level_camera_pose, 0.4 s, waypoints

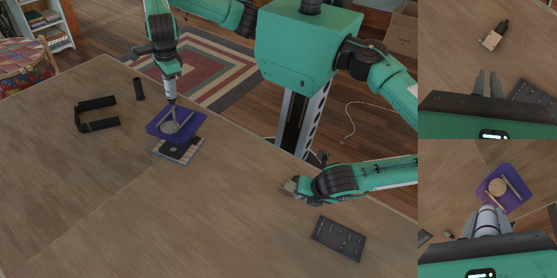R -136 554 789, 1 100 1, -48 -1 88, 36. L 276 784 529, -19 90 39, 95 27 -17, 12. Base. Camera 883, -1 70 71, 100 2 0
R466639447501600501452499588036 L569696382481590539595527483012 B500500500

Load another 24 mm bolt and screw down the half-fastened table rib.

R466638447501600501452499588026 L591702365499600503587503451010
